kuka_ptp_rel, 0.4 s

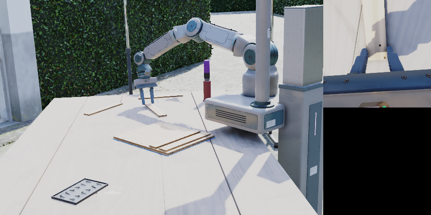R joints 3 72 29 55 -21 72 39, 677 132 21, -25 8 -97, 33 94 0, 37. Torso joints 506. Base. Camera -1156 1461 574, 77 -59 -25, -62 -78 -4

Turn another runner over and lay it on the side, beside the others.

PTP_REL {A1 0.18, A2 -14.62, A3 -1.20, A4 16.40, A5 -3.81, A6 -11.39, A7 9.13}
GRIP(27.1)
SET_torso({t1 -1.9})
